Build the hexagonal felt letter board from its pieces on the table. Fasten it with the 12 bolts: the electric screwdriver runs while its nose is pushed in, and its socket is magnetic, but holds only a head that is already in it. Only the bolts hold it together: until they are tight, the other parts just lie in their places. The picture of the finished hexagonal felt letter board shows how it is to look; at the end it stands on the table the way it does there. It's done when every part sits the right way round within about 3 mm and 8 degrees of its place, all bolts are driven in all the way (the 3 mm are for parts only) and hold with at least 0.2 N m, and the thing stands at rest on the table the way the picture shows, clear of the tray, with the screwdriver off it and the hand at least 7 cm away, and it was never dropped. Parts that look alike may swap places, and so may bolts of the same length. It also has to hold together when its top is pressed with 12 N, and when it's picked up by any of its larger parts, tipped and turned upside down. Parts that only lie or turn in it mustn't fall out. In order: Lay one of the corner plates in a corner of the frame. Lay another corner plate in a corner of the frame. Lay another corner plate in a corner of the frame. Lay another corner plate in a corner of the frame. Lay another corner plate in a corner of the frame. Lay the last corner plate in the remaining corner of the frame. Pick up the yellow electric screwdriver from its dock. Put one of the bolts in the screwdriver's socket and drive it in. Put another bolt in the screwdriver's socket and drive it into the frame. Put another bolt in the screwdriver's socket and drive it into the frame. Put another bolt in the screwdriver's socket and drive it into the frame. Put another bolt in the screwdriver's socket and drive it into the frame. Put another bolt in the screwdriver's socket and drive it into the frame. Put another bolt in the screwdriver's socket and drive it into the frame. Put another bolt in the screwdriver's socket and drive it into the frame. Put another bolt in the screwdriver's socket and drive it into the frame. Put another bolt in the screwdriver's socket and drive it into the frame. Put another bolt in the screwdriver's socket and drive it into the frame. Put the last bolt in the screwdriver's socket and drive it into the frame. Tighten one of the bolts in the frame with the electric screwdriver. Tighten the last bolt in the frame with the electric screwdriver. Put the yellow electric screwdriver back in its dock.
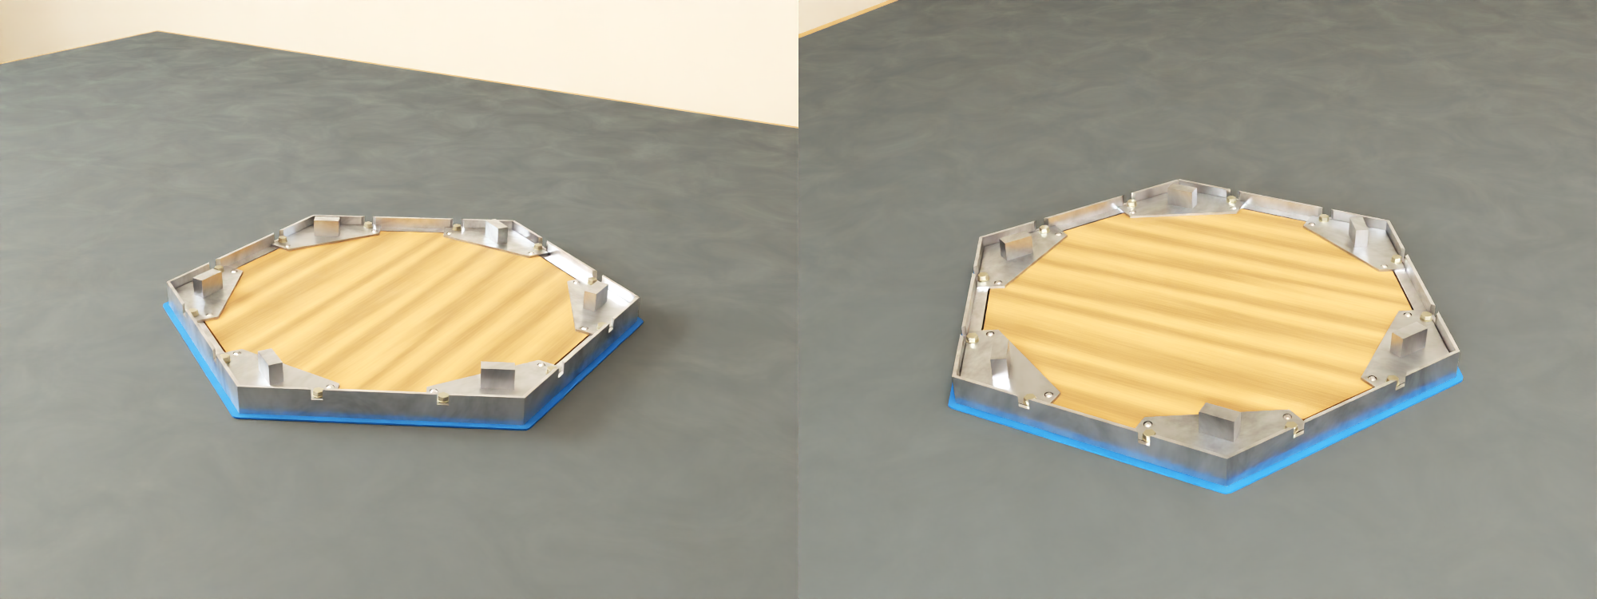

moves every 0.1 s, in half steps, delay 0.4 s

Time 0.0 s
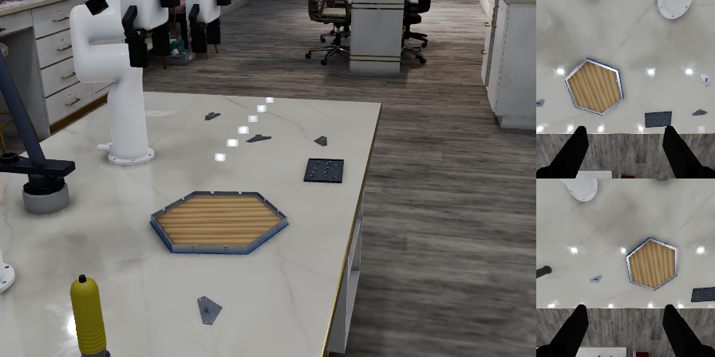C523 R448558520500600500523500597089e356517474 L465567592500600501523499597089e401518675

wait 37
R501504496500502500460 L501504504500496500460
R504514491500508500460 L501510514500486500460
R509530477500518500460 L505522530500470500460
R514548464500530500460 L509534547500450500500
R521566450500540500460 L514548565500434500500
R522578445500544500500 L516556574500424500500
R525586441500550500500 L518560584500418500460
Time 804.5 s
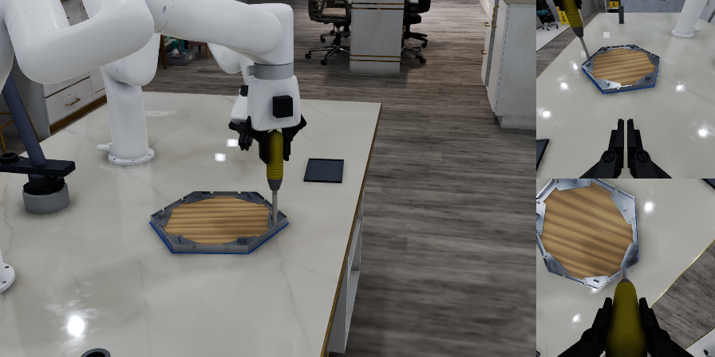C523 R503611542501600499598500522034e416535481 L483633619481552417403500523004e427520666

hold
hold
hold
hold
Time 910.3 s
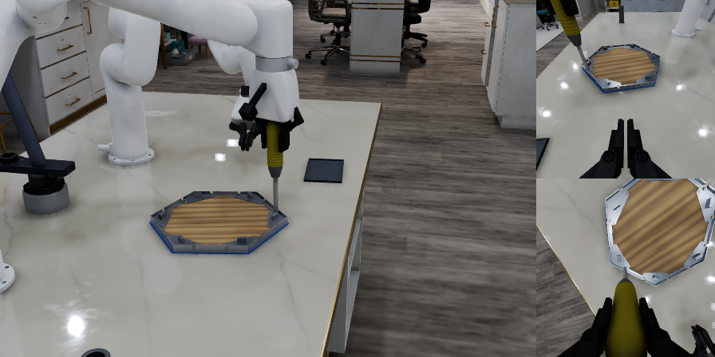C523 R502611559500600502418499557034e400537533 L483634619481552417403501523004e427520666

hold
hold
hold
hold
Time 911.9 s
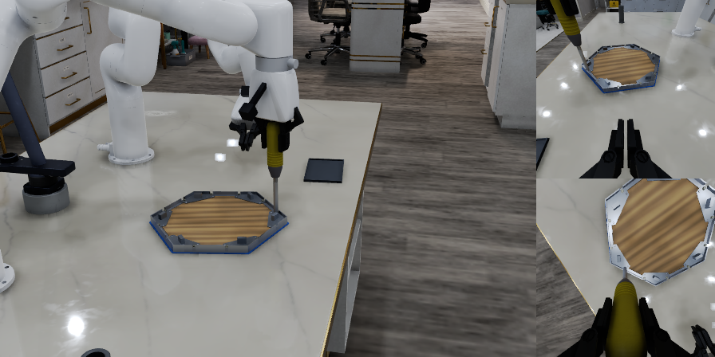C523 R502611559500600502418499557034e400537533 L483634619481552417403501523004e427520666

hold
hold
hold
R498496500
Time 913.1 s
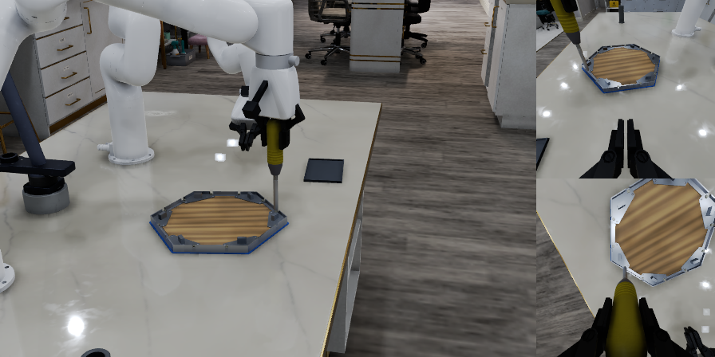C523 R502610559499600502410498543034e400536532 L483634619481552417403501523004e427520666

R502498500502394500500
R500498500500392500500
R499498496500392500500
R500496500502390500500e502496489
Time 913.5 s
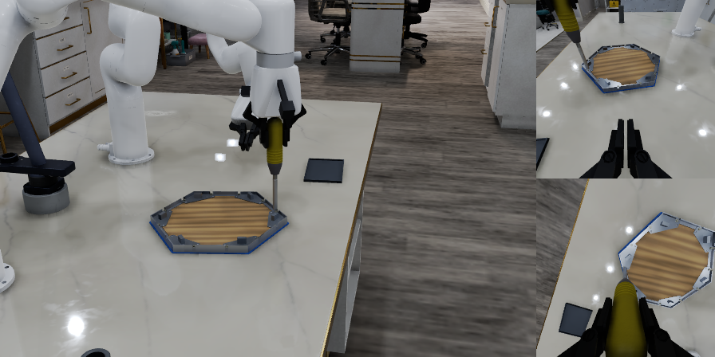C523 R502610558498600500406498467034e402535529 L483634619481552417403501523004e427520666

R500498498500392500500
R498500500500394500500
R500500500500394500500
R501496498500390500500
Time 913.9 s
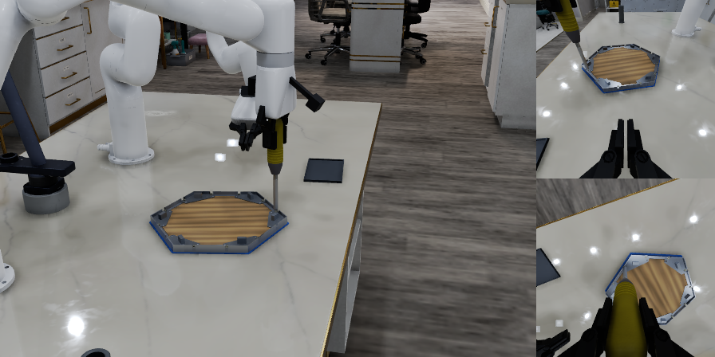C523 R503609558498600499469498405034e403534525 L483634619481552417403501523004e427520666

R500496500500388500500
R500498500502390500500
R500498500502392500500
R501498498500394500500e502496489
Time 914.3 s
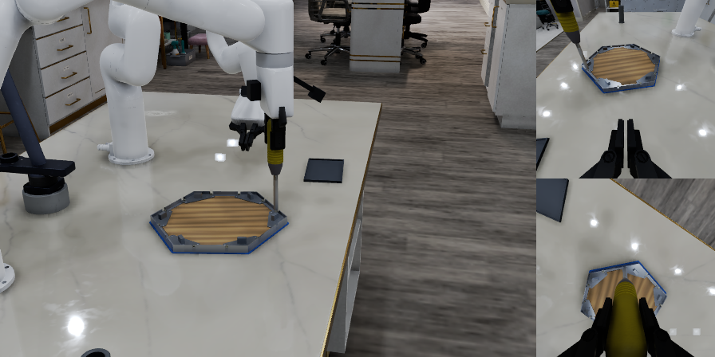C523 R503610558499600497546498411034e404532522 L483634619481552417403501523004e427520666

R500498502500392500500
R500500500500392500500
R503496497500390500500
R502494501500390500500
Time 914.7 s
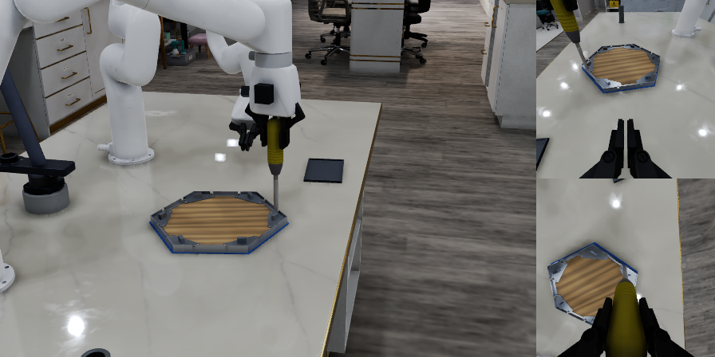C523 R503610558501600498593498464034e405531519 L483634619481552417403501523004e427520666

R500498502500390500500
R500498500500390500500
R500498498500418500500
R498498500500462500500
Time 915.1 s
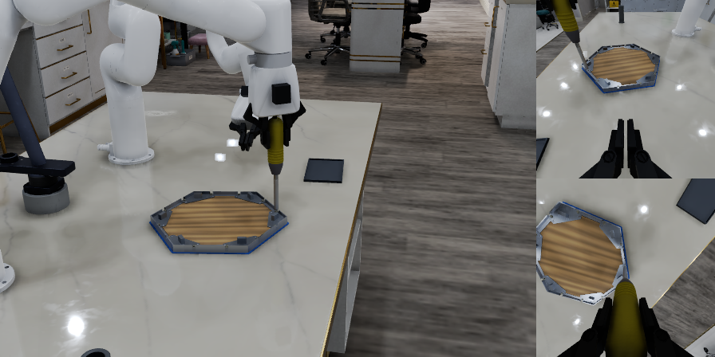C523 R503610559502600499586499550034e406531515 L483634619481552417403501523004e427520666

hold
hold
R500498500500500500500
hold
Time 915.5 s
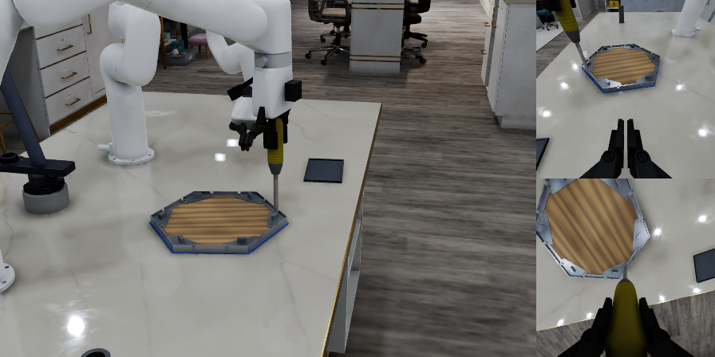C523 R502609559502600501546499589034e406530513 L483634619481552417403501523004e427520666

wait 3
Re498502507
R500502500
R500506500
R500508498
R500504500500514500500
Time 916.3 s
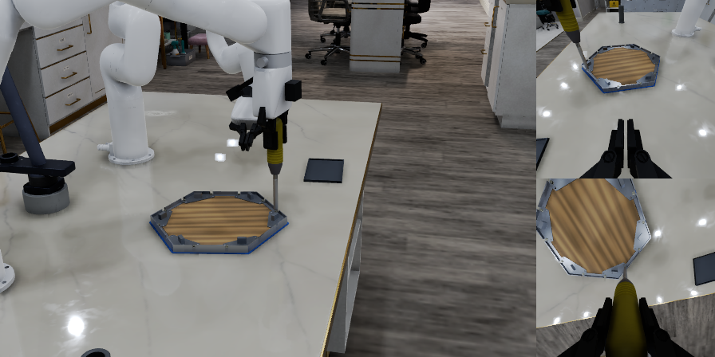C523 R502610559502600500545499589034e406530513 L483634619481552417403501523004e427520666

R500502500500548500500
R500502500500574500500
R500502500500584500500
R500500500500584500500
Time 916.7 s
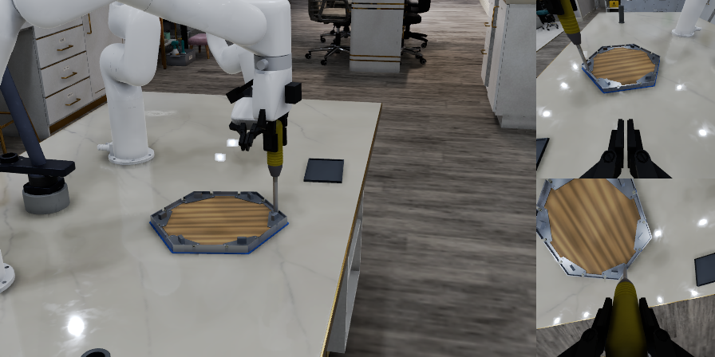C523 R502611559502600501546499589034e406530514 L483634619481552417403501523004e427520666

R498500500500586500500
R498500500500584500500
R498496500500584500500
R498498500500560500500e497504515
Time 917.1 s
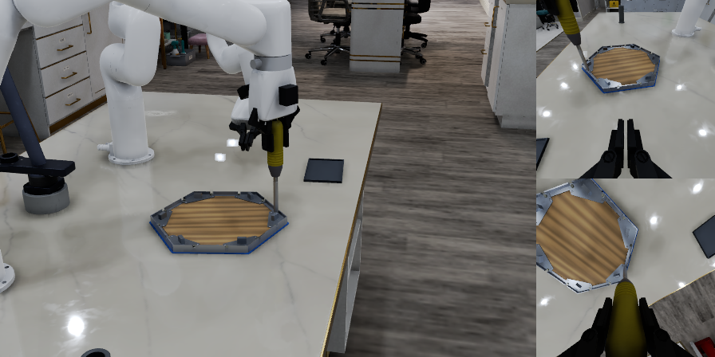C523 R503611559502600500580498560034e406531515 L483634619481552417403501523004e427520666

R500498500500512502500
R500498502500482502500
R500496502500484500500
R500496502500494500500
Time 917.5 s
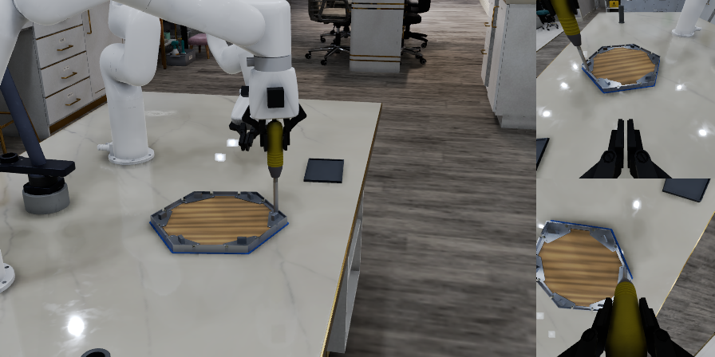C523 R503611559502600498600498500034e405531517 L483634619481552417403501523004e427520666

hold
hold
hold
hold
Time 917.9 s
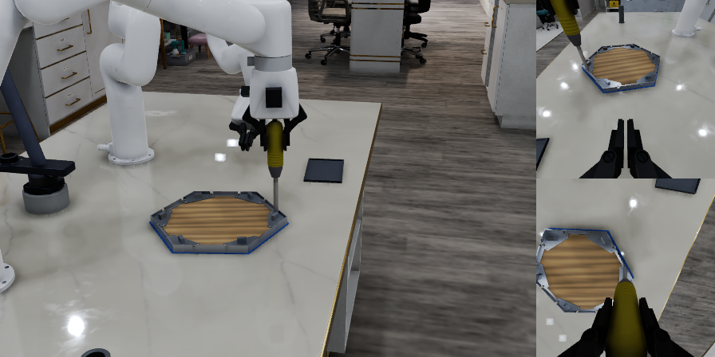C523 R503611559502600498600498499034e405531518 L483634619481552417403501523004e427520666

hold
hold
hold
hold
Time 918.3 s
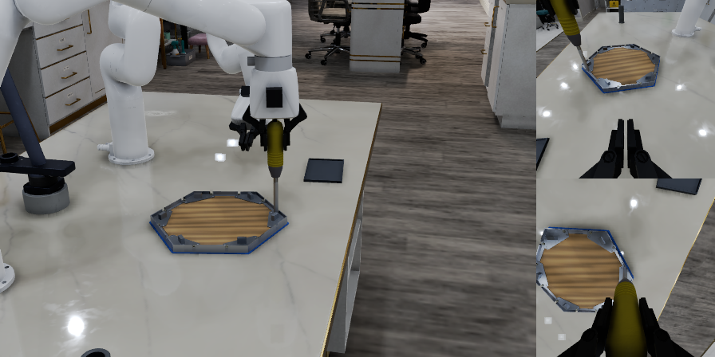C523 R503611559501600498600499500034e405531518 L483634619481552417403501523004e427520666

hold
hold
hold
hold
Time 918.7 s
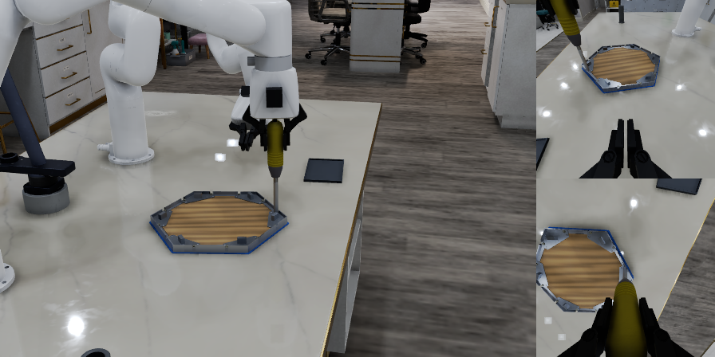C523 R503611559501600498600499500034e405531518 L483634619481552417403501523004e427520666

hold
hold
hold
hold
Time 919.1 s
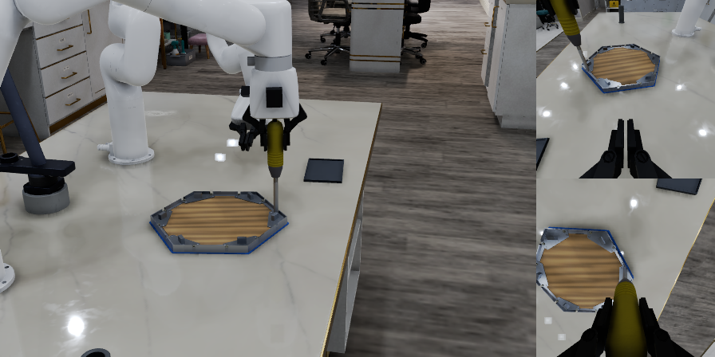C523 R503611559501600498600499500034e405531518 L483634619481552417403501523004e427520666

hold
hold
hold
hold
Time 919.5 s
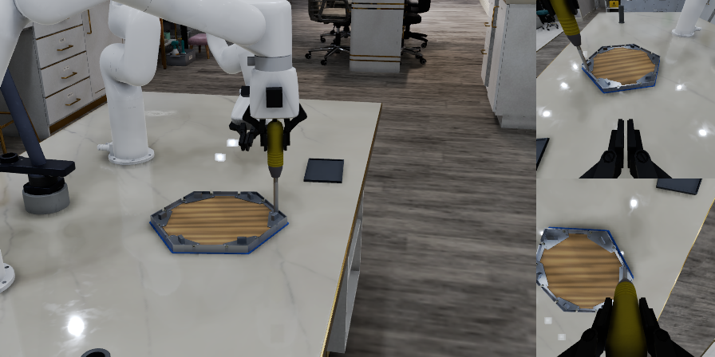C523 R503611559501600498600499500034e405531518 L483634619481552417403501523004e427520666

hold
hold
hold
hold
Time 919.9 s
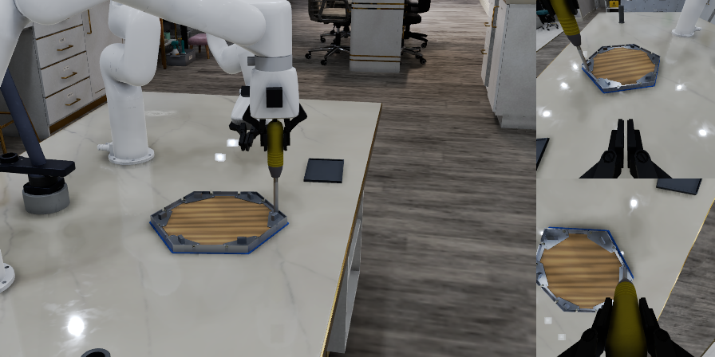C523 R503611559501600498600499500034e405531518 L483634619481552417403501523004e427520666

hold
hold
hold
hold
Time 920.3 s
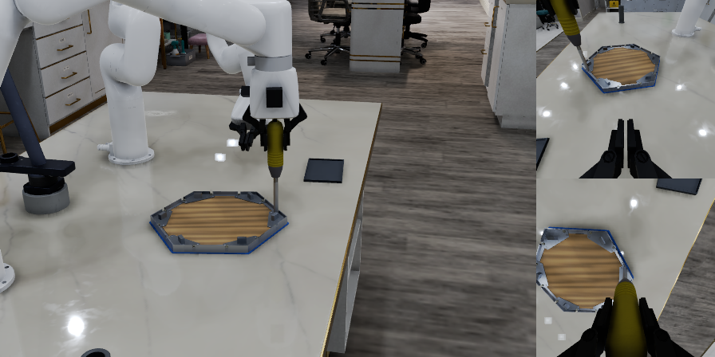C523 R503611559501600498600499500034e405531518 L483634619481552417403501523004e427520666

hold
hold
hold
hold
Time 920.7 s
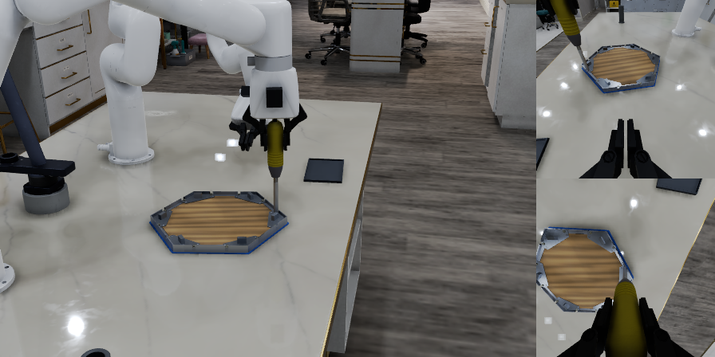C523 R503611559501600498600499500034e405531518 L483634619481552417403501523004e427520666

hold
hold
hold
hold
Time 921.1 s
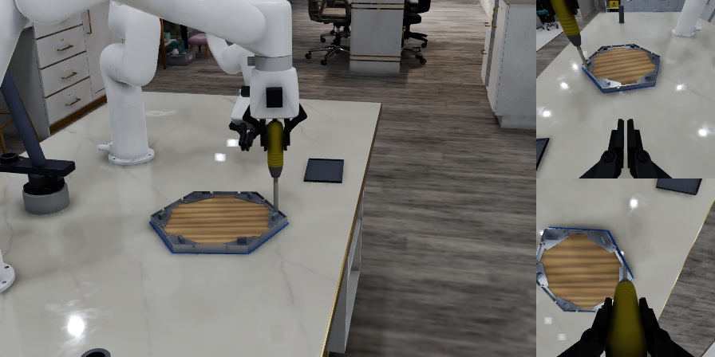C523 R503611559501600498600499500034e405531518 L483634619481552417403501523004e427520666

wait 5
R500496500502506500500
R500496500502542500500
R500496500500584500500
R499496502500606500500
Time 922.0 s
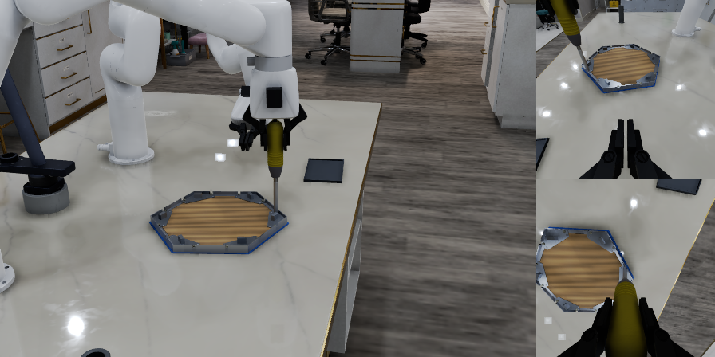C523 R503611559501600498600499500034e405531518 L483634619481552417403501523004e427520666

R498496500500614500500
R498496500500612500500
R499496502500610500500e493506520
R499496502500612500500
